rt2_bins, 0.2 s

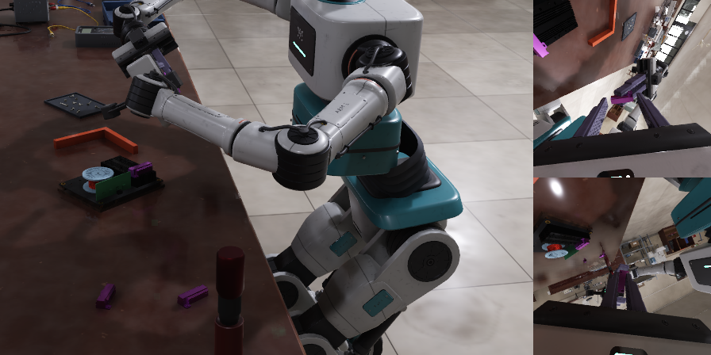R 417 2 181, -25 93 -26, -86 -10 49, 15. L 419 23 190, -24 -94 -25, 50 -34 80, 68. Base. Camera 589 1675 758, -20 -88 -42, -98 21 4

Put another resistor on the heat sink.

0 128 128 128 128 128 128 241 128 128 128 128 128 128 179 128 128 128
